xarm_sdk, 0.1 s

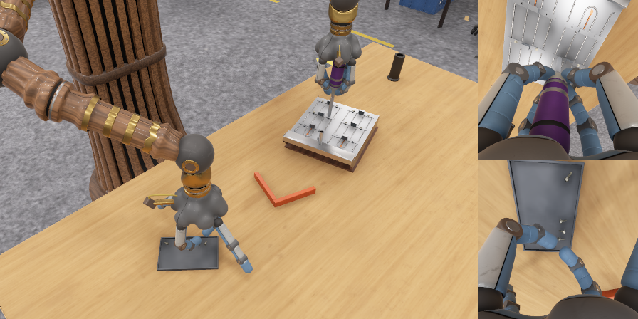R 749 -297 794, 0 0 -100, -11 99 0, 12, tips 0 -16 162, 146 0 157, 0 16 162, -146 0 158. L 675 302 935, 5 1 -100, -15 -99 -2, 19, tips 0 20 177, 21 1 178, 1 -18 177, -17 0 178. Base. Camera 1260 -660 1630, -53 51 -68, 69 72 0
right.set_servo_cartesian([749.2, -297.0, 793.7, 180.0, -0.1, -173.7])
right.set_gripper_position(52)
right.move_thumb(0.0, -16.0, 162.5)
right.move_index(145.6, -0.1, 157.3)
right.move_middle(0.1, 15.6, 162.4)
right.move_ring(-145.8, -0.2, 157.7)
left.set_servo_cartesian([674.6, 302.5, 934.9, -178.8, -2.9, -8.8])
left.set_gripper_position(83)
left.move_thumb(0.0, 20.3, 176.9)
left.move_index(21.4, 0.5, 177.5)
left.move_middle(0.6, -18.3, 176.7)
left.move_ring(-16.9, 0.5, 177.6)
base.move(0.0, 0.0, 0.0)

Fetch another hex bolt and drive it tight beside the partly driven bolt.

right.set_servo_cartesian([749.5, -297.0, 793.8, 179.9, -0.2, -173.7])
right.set_gripper_position(53)
right.move_thumb(0.0, -16.1, 162.5)
right.move_index(145.7, -0.1, 157.2)
right.move_middle(0.1, 15.7, 162.4)
right.move_ring(-146.6, -0.2, 157.5)
left.set_servo_cartesian([673.7, 303.6, 933.6, -178.8, -2.9, -8.8])
left.set_gripper_position(17)
left.move_thumb(3.0, 3.4, 166.9)
left.move_index(-11.1, 1.8, 155.0)
left.move_middle(3.4, 5.3, 161.0)
left.move_ring(3.1, -0.6, 164.8)
